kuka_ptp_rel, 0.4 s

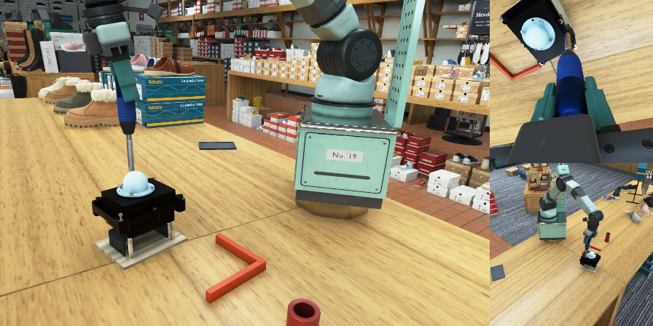R joints -31 39 6 80 -4 73 -2, 425 259 298, -16 -14 -98, 64 -77 0, 34. Camera 81 870 389, 17 -93 -32, -98 -19 4

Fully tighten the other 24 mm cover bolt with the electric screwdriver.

PTP_REL {A1 1.23, A2 -3.54, A3 -0.09, A4 8.00, A5 -0.03, A6 -4.48, A7 -0.78}
GRIP(23.9)
